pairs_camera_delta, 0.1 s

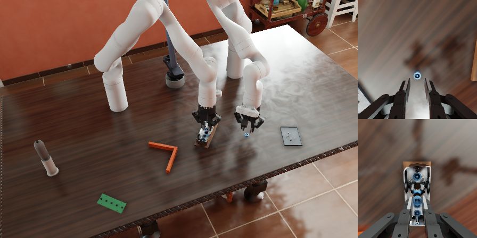R 124 31 1490, 4 71 70, 93 22 -28, 18. L 306 36 1475, 4 71 70, -90 -28 33, 30. Camera 1132, -4 -71 -70

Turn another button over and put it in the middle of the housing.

R: position x=+0 y=+4 z=+4 grip=-6 | L: position x=+0 y=+0 z=+0
